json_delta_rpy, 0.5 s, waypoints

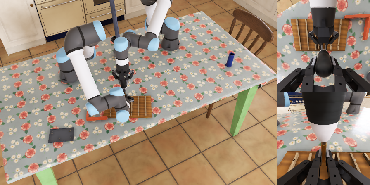R 465 -155 816, -83 38 -41, 41 91 0, 10. L 458 -152 952, 4 -2 -100, -42 -91 0, 35. Camera 1603 -565 2151, -62 28 -73, 42 91 -1

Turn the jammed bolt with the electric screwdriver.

{"right": {"position": {"x": 0.6, "y": 2.3, "z": 0.0}, "rotation": {"roll": 0.0, "pitch": 0.0, "yaw": 7.2}, "grip": 0.00}, "left": {"position": {"x": -0.1, "y": -0.1, "z": -0.7}, "grip": 0.30}}
